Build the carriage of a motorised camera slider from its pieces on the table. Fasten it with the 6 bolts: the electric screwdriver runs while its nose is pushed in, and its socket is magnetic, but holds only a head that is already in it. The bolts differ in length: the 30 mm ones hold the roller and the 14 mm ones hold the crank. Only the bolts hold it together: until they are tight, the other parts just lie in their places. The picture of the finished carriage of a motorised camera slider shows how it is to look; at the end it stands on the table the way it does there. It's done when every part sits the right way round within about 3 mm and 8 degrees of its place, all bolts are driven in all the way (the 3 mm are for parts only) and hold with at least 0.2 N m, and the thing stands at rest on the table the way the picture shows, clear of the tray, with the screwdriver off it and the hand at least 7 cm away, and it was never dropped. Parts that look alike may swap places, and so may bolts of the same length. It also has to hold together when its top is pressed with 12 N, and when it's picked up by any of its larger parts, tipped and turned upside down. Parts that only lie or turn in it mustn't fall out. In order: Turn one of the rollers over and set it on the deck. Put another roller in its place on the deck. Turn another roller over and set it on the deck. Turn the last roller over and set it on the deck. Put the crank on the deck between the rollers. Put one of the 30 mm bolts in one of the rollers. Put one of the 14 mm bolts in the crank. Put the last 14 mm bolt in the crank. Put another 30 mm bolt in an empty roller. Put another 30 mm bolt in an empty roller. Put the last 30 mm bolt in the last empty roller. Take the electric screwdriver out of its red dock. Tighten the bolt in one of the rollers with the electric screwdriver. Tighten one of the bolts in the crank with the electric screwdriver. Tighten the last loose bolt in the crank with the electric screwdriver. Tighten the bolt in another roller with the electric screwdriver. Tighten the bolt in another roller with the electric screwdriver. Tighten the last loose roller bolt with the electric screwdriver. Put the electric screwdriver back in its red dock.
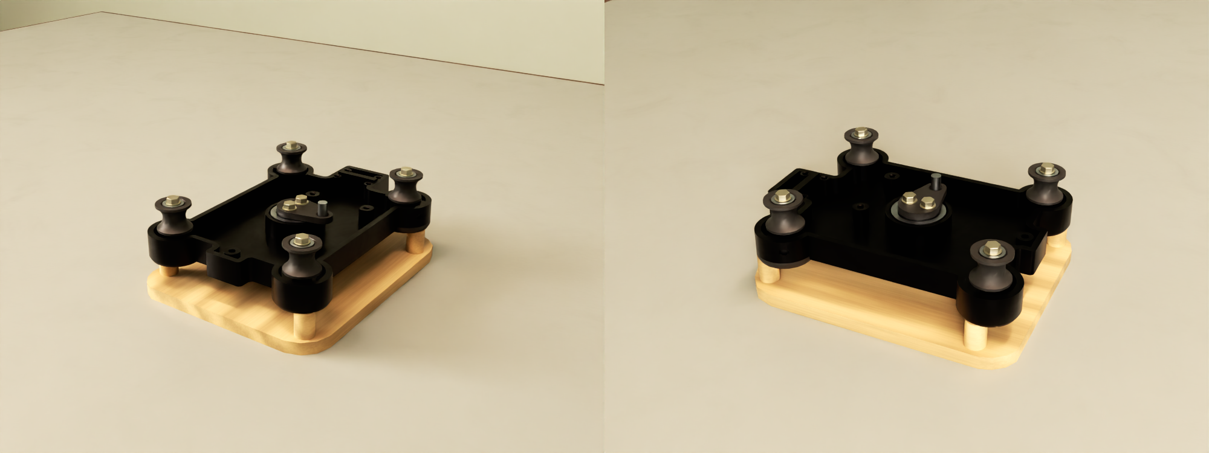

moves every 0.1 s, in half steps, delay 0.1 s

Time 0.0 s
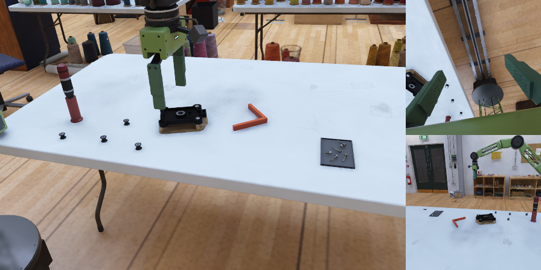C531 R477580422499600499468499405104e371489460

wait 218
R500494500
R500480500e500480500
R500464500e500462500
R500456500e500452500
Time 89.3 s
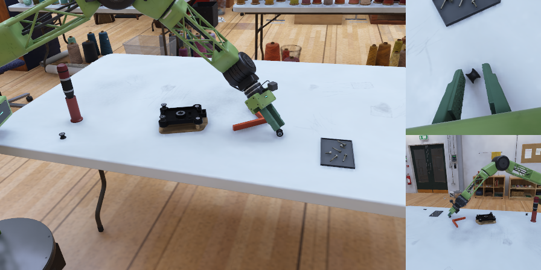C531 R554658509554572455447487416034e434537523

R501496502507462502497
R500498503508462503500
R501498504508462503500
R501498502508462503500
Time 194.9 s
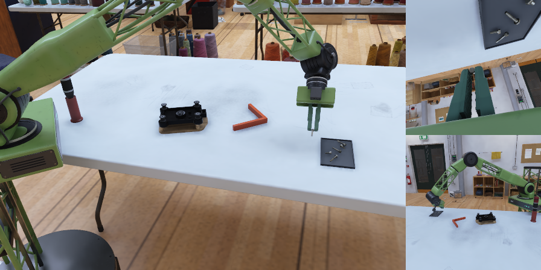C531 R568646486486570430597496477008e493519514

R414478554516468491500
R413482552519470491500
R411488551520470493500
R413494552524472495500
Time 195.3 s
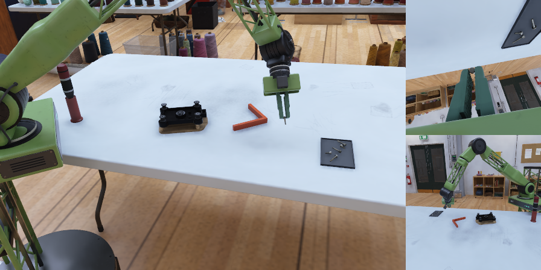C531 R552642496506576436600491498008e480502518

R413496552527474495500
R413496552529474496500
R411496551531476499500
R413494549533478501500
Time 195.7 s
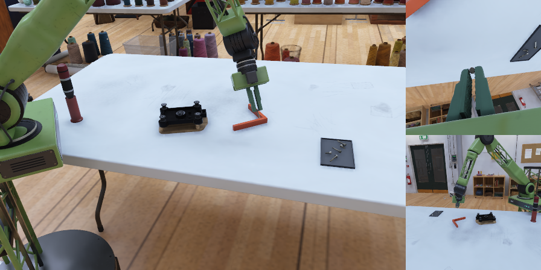C531 R533641508521586454597485516008e466485519

R416496549533480501500
R419498550534482502500
R419498547536484505500
R419496544535486507500
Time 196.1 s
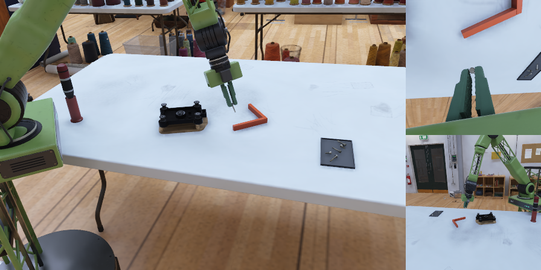C531 R512640520526595483594479528008e452472516

R429496538531488508500
R443500531528490508500
R450504528525492507500
R444502533528492508500
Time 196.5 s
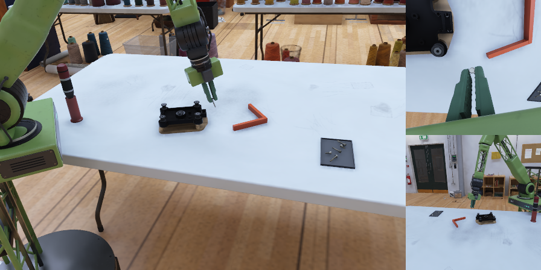C531 R497639528521598506592478531008e447468512

R431498539532492512500
R426498540534492515500
R425502542534492518500
R428502542534492521500
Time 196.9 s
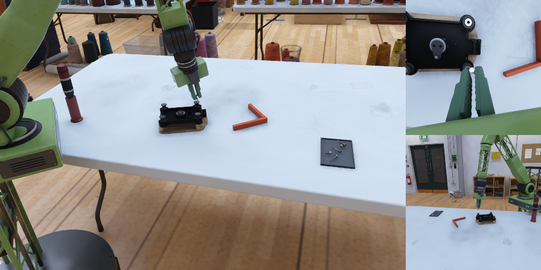C531 R483638535513596526592478532008e446466510

R429498540534492521500
R431498539532492522500
R428502539529492525500
R426510543522490526500
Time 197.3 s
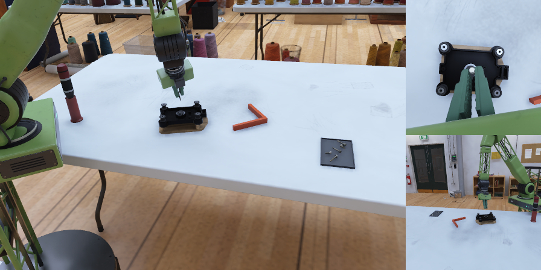C531 R465637545495586551594486532008e451470508

R425520544515490524500
R451532532507492515500
R482538513504496507500
R500526503
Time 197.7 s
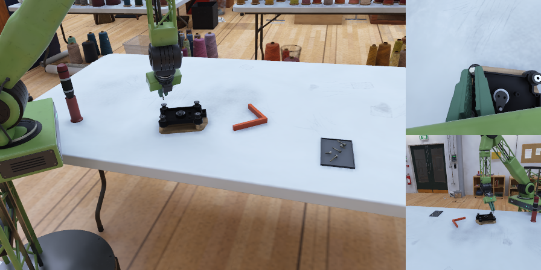C531 R452641553481579558593495537008e457476514

R503512500
hold
hold
hold
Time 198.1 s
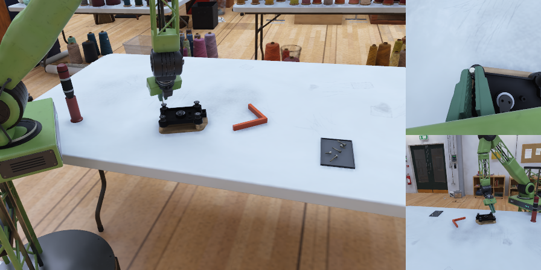C531 R452644553480579558593496537008e461479515

hold
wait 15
R501502504
R502504509
R502506506
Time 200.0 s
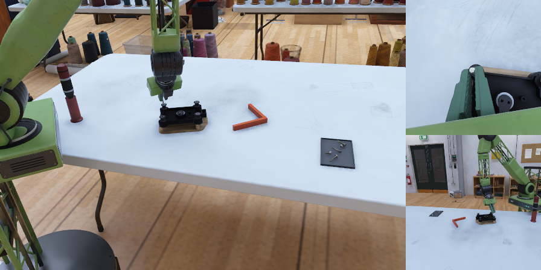C531 R452645554480579558593496537008e461480516

hold
R500504500
R500504500
R500504500
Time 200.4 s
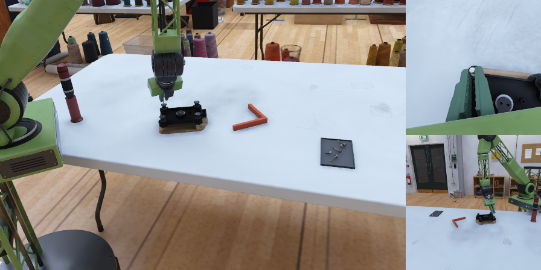C531 R452645554480579558593496537008e462481516

R500504500
R500504500
R500504500
R500504500
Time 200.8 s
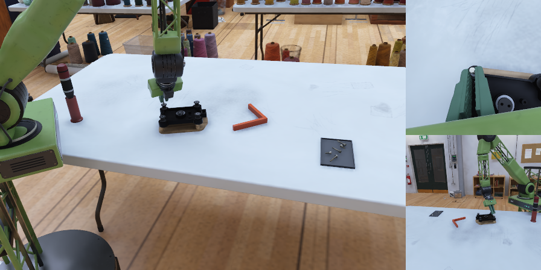C531 R452646554480579558593496537008e463482516

R500506500
R499506498
R499508498
R500508500
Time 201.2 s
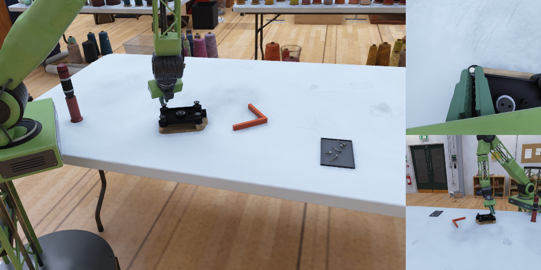C531 R452648554480579558593496537008e464483517

R500510500
R500510500
R500510500
R500506500
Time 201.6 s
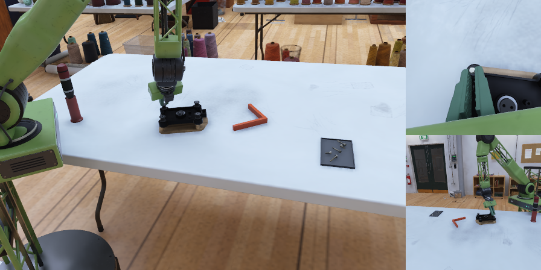C531 R452649554480579558593496537008e466485517

hold
hold
hold
hold
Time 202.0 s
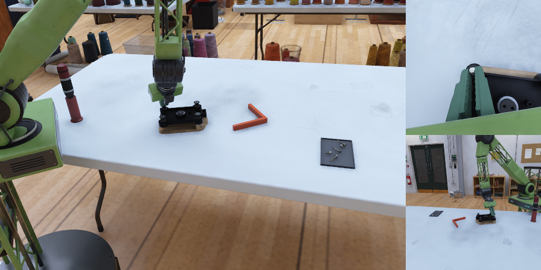C531 R452650554480579558593496537008e466485517

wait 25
R500500500500500500514
R500500500500500500505
hold
hold
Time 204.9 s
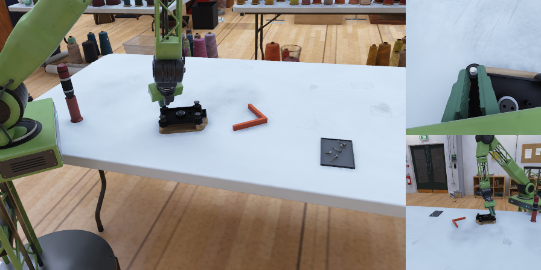C531 R452650554480579558593496537012e466485517

R500498497
R503486495
R511472488499500498509
R537468478499504493500
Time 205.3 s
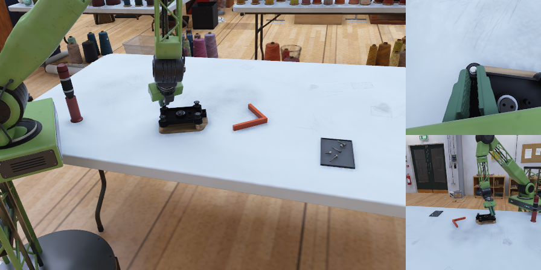C531 R452649554480579558593496537013e465484516

R567474468497506484500
R588486458490504479500
R595494454483500475500
R600502453479498473500
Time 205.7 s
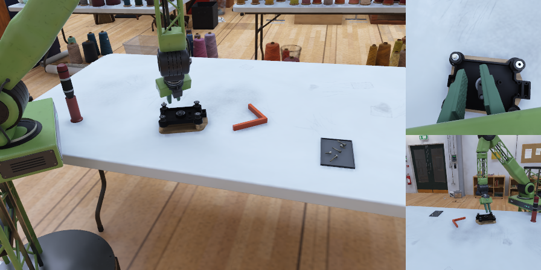C531 R468644546491583555593487535022e459476507

R598504454475496471500
R598504457474496473500
R601504457472498474500
R605502456471498475500
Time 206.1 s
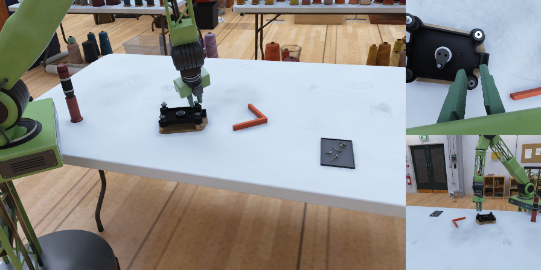C531 R486644537505591541588477541022e458474505

R605500456469496477500
R605496456468496478500
R602496459470498481500
R574496470478500487500
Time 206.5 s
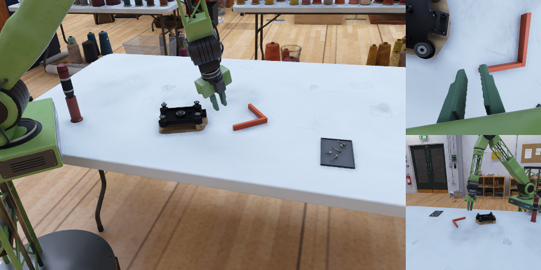C531 R511645527521596519582472550022e459476506

R545496482486500491500
R529496491490500495500
R526498490490500495500
R529500491493500495500
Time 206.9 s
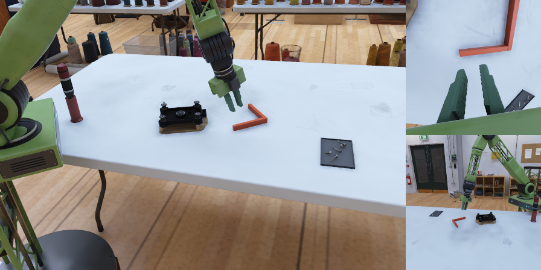C531 R520644523527596510580472553022e460477506

R526500490493500495500
R523500490492500497500
R523498490492500497500
R540498481488500495500
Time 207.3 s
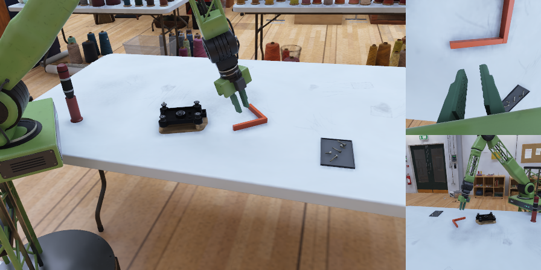C531 R526645520530595504579473554022e462478507

R572498467479500491500
R595498457472502490500
R602496453470502489500
R602496453467502489500
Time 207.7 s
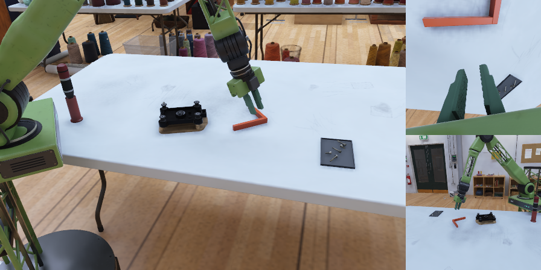C531 R541644513535593489578477558022e468484508

R604500452468504491500
R602506453468506491500
R601512452468506491500
R600516453469506492500
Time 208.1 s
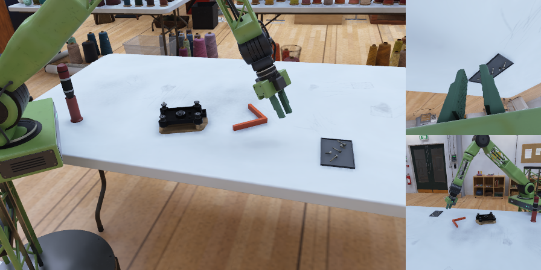C531 R560645504539587470579485560022e475492509

R597518453471508494500
R595522454471510494500
R595526454472510495500
R591530455478508496500
